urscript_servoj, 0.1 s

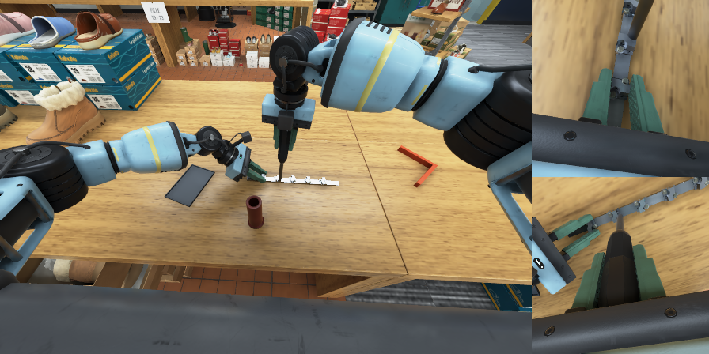R joints 124 11 -91 74 -84 92 72, 564 -27 933, -2 1 -100, -17 -99 -1, 27. L joints 105 29 -98 76 -53 44 -69, 570 35 782, -3 -74 -67, -100 4 0, 19. Torso joints 371. Base. Camera 200 4 1265, 60 3 -80, 5 -100 0
servoj([2.1725, 0.1990, -1.5806, 1.2937, -1.4710, 1.6032, 1.2622]) # right
rq_move(192) # right
servoj([1.8291, 0.5127, -1.7081, 1.3323, -0.9224, 0.7659, -1.2098]) # left
rq_move(210) # left
set_torso([0.371])
set_base([0.000, 0.000, 0.0000])

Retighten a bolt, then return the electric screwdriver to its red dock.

servoj([2.1715, 0.2031, -1.5829, 1.3017, -1.4751, 1.5997, 1.2666]) # right
rq_move(255) # right
servoj([1.8295, 0.5137, -1.7075, 1.3345, -0.9219, 0.7663, -1.2108]) # left
rq_move(254) # left
